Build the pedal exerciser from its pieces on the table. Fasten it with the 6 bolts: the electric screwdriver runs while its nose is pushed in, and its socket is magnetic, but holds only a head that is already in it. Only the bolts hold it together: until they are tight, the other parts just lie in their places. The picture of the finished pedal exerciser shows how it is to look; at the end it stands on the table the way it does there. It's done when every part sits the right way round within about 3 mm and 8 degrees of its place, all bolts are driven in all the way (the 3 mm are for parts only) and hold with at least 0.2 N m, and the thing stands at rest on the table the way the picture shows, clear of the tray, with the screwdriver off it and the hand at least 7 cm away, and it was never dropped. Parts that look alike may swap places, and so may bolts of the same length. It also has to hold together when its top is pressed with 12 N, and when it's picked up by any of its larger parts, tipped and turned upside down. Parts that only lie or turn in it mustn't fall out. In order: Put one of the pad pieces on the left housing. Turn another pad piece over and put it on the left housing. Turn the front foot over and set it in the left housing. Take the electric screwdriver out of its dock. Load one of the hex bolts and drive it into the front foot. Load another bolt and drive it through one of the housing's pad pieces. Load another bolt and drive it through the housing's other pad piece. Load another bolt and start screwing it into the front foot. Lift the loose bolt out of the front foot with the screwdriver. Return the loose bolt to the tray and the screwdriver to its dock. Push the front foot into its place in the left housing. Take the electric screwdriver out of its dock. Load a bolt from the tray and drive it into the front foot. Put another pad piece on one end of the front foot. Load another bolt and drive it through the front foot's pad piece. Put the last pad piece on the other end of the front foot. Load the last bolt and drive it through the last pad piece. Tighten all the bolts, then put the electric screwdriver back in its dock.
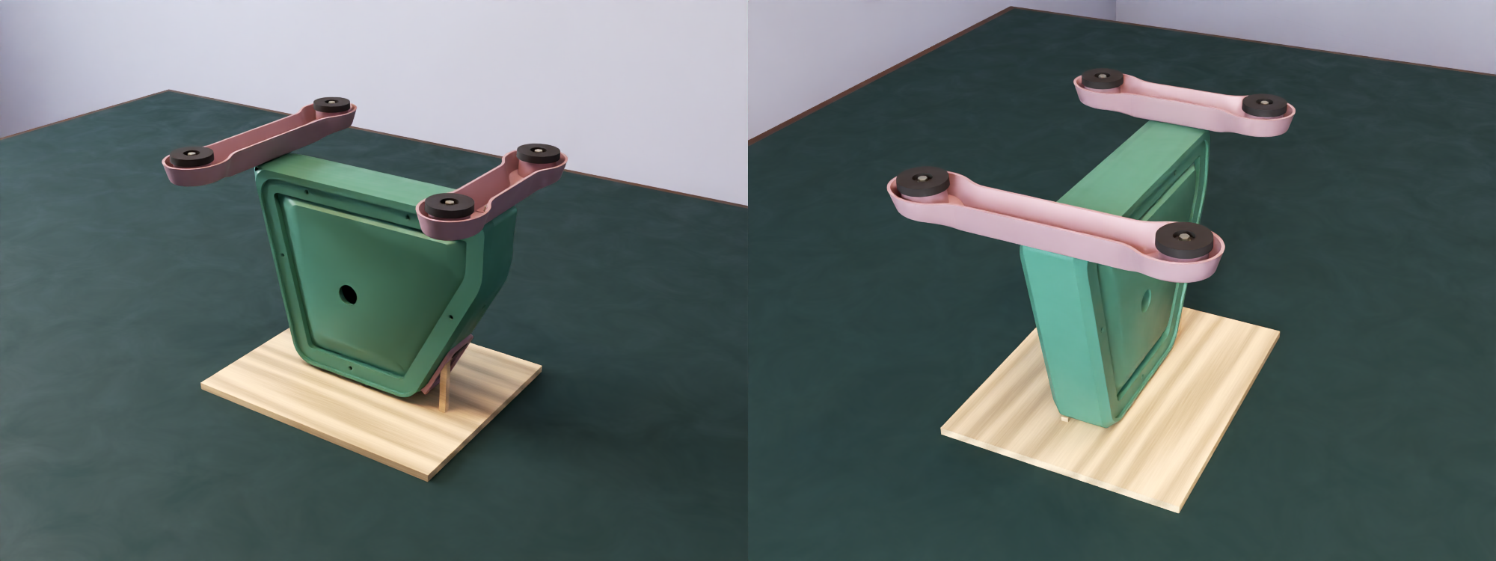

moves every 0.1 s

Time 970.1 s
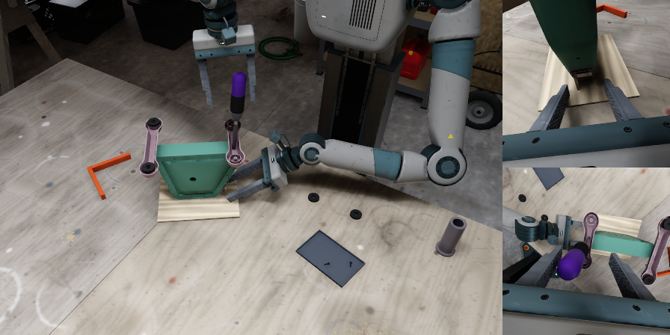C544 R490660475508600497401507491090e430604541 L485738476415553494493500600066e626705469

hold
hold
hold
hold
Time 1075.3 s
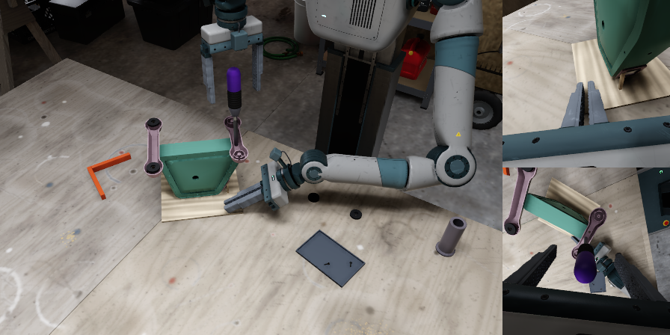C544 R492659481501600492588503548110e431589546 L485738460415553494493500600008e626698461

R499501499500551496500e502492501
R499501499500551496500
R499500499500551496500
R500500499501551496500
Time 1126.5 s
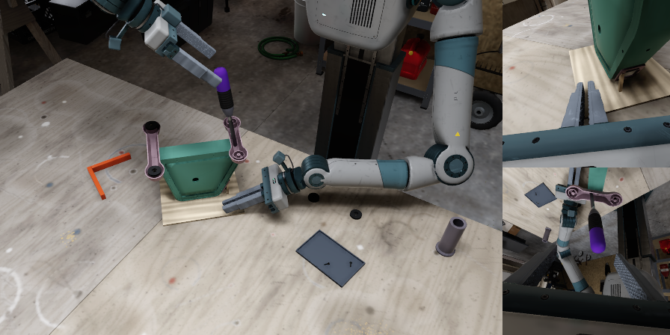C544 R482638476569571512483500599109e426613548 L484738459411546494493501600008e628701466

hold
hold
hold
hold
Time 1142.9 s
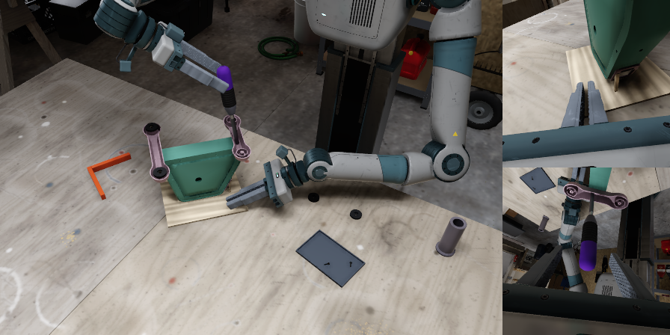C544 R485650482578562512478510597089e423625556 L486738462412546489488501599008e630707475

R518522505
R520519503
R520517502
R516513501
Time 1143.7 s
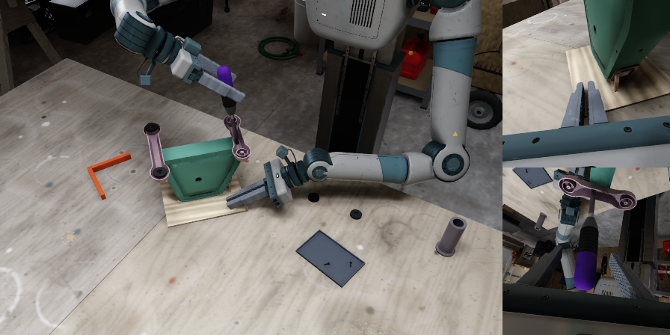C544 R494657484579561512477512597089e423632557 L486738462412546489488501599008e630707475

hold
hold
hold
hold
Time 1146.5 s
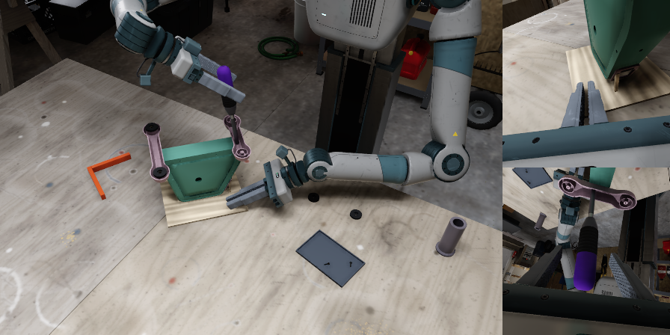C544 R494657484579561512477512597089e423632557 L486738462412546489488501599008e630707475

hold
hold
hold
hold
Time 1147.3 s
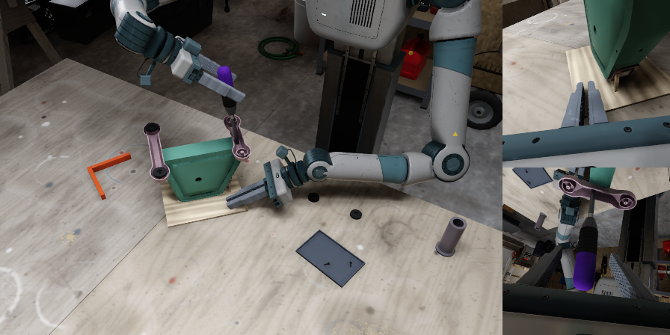C544 R494657484579561512477512597089e423632557 L486738462412546489488501599008e630707475

hold
hold
hold
hold
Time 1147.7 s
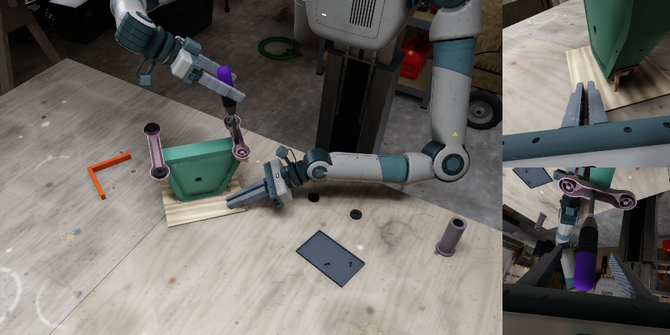C544 R494657484579561512477512597089e423632557 L486738462412546489488501599008e630707475

hold
hold
hold
hold
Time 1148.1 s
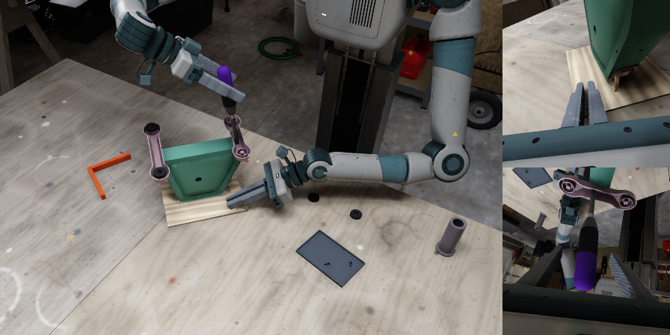C544 R494657484579560512477512597089e423632557 L486738462412546489488501599008e630707475

hold
hold
R500501499500500500470
R499501499
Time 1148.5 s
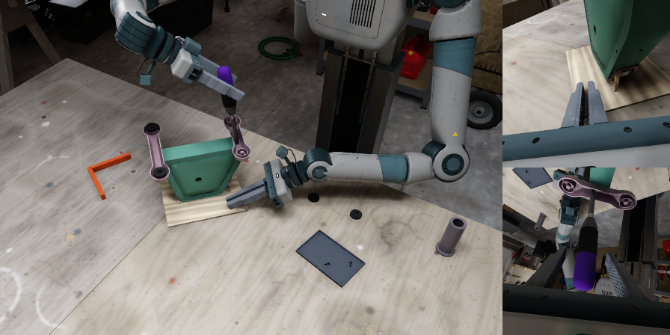C544 R494657484579561512477512597061e423632557 L486738462412546489488501599008e630707475

R498501499
R498501498
R497501497
hold
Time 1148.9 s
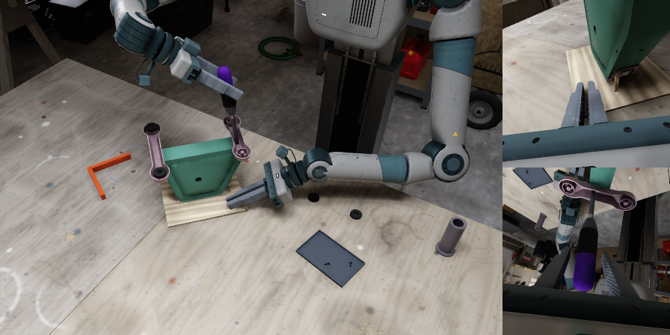C544 R493658484579561512477512597059e423632557 L486738462412546489488501599008e630707475

hold
hold
R500501499500500500460
R500501499500500500460
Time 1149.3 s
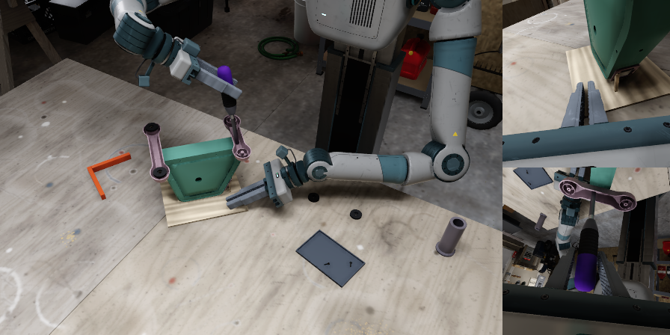C544 R493658484579561512477512597033e424632557 L486738462412546489488501599008e630707475

R500501499500500500460
R500501500501500500490
R500501500501500500490
R500501500501500499490
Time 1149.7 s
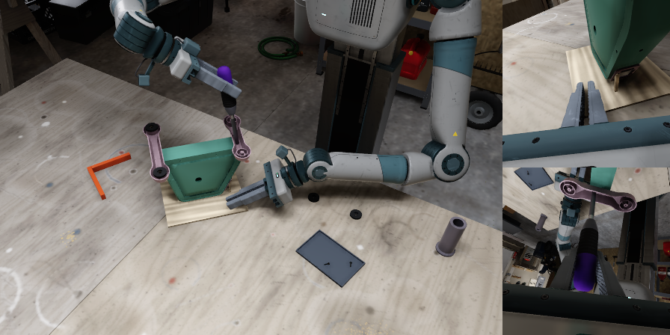C544 R493658484578561511477512597033e423632557 L486738463412546489488501599008e630707475

hold
hold
hold
hold
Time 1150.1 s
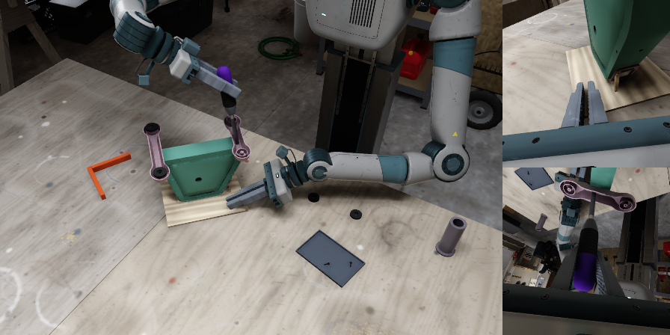C544 R493658484578561511477512597032e423632558 L486738463412546489488501599008e630707475

hold
hold
R500500499
hold
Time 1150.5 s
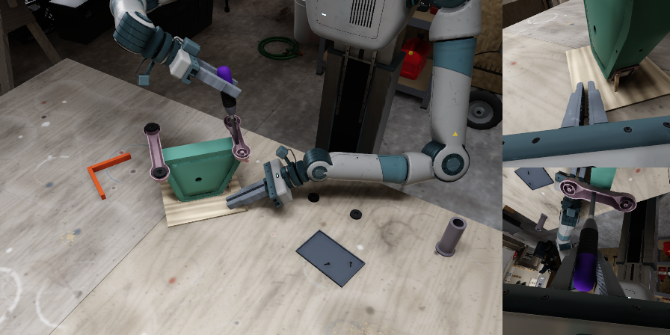C544 R493658484579561511477512597033e423632558 L486738463412546489488501599008e630707475

hold
hold
hold
R499500501
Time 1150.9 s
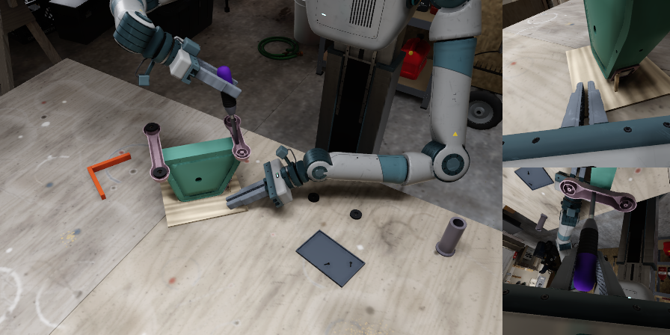C544 R493658484579561511477512597033e423632558 L486738463412546489488501599008e630707475

R498500503500500498500
R497500504499500497500
R496501505499500497500
R497501504499500497500
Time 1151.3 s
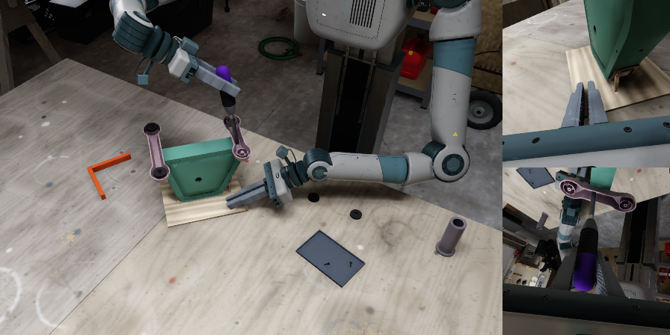C544 R493658485580560509477515596033e423632559 L486738463412546489488501599008e630707475

Re499500504
R498500501
hold
hold
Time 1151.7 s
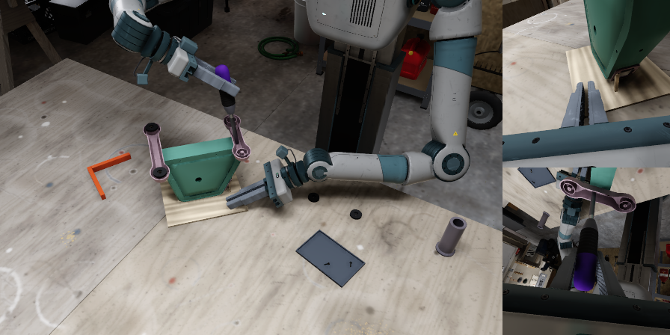C544 R492658485580560509478516596033e422632561 L486738463412546489488501599008e630706475

hold
R499501500
R499500500
hold
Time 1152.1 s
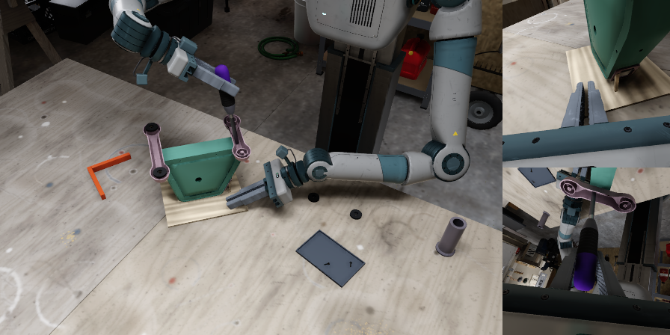C544 R492658485580559508478516596033e422632561 L486738463412546489488501599008e630706475

hold
R500501500
R499500500
hold
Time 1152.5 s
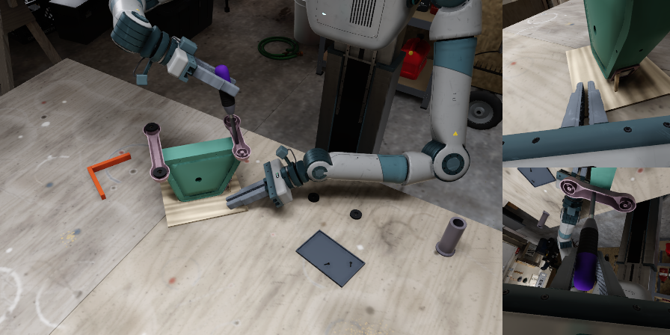C544 R492658485580559509478516596033e422632561 L486738463412546489488501599008e630706475

R499501501
R498501502501499499500
R498501503500499498500
R497502504499499497500
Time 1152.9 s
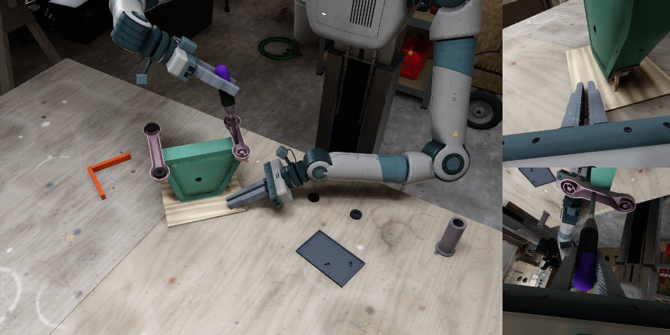C544 R492658485580559508478517596033e422632561 L486738463412546489488501599008e630706475

R496502505499500497500
R496502505499500497500
hold
hold
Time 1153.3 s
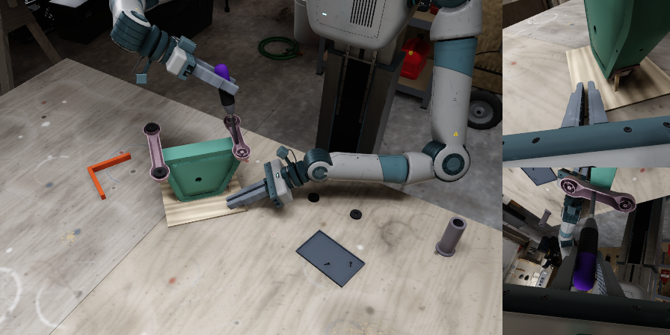C544 R492658486581558507478519596033e422633563 L486738462412546489488501599008e630706475

hold
hold
hold
hold
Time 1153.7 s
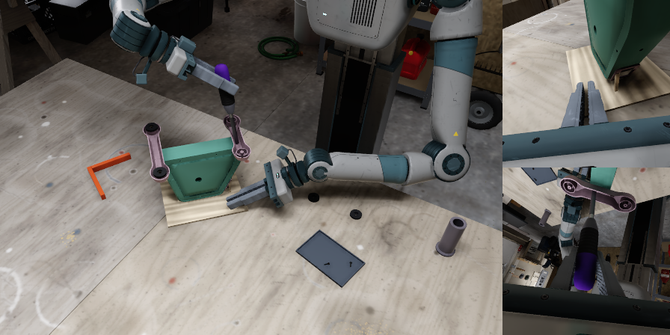C544 R492658486581558507478519596033e422633564 L486738462412546489488501599008e630706475

hold
hold
hold
hold
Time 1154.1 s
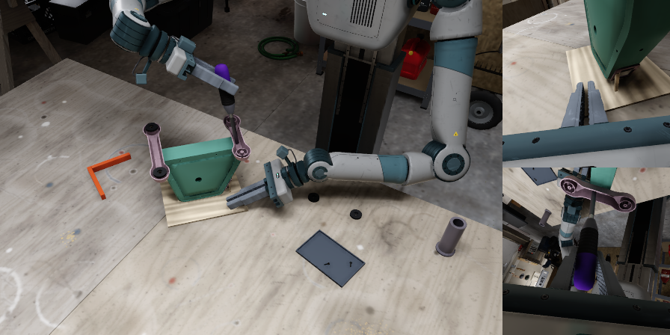C544 R492658486581558507478519596033e422633564 L486738462412546489488501599008e630706475

R497503502
R496503503500499499500
R495503505499499499500
R494503506
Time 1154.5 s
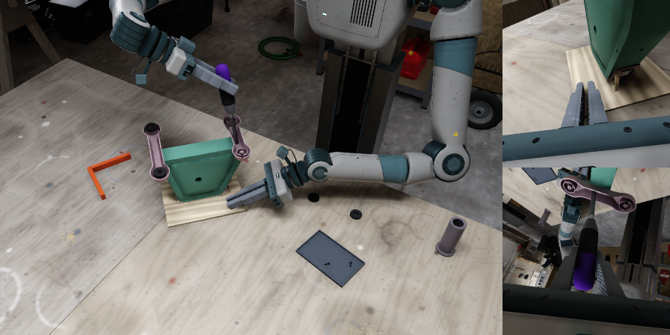C544 R492658486582557507478519596033e422633564 L486738462412546489488501599008e630706475

R493503508499500498500
R494503507499500498500
R494503507
hold
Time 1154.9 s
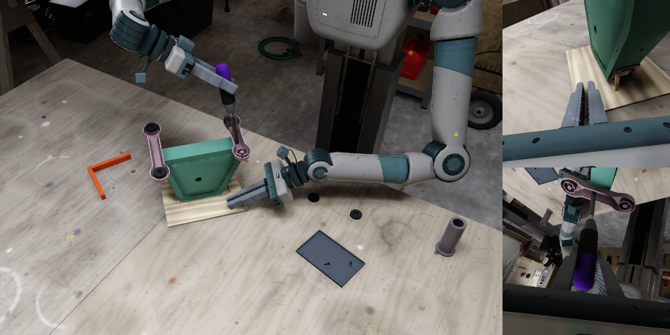C544 R491658487582557505479522595033e421634566 L486738462412545489488501599008e630706475

hold
hold
hold
hold
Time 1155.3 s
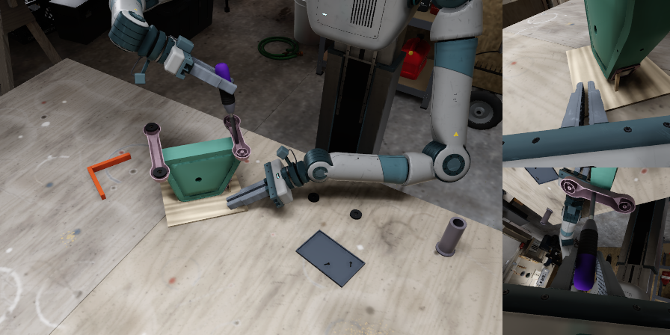C544 R491658487582557505479522595033e421634566 L486738462412546489488500599008e630706475

R496502505
hold
hold
hold
